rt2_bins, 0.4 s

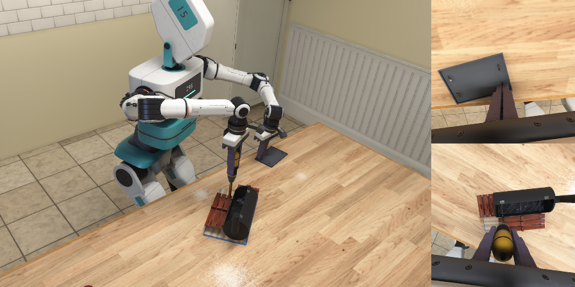R 468 -199 192, 0 0 -100, 0 -100 0, 36. L 442 171 17, -16 4 -99, -30 -95 1, 2. Base. Camera 935 -1310 1094, -37 75 -55, 88 48 6

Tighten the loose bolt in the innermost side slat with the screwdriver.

0 128 129 124 128 128 128 203 128 128 128 128 128 128 255 128 128 128
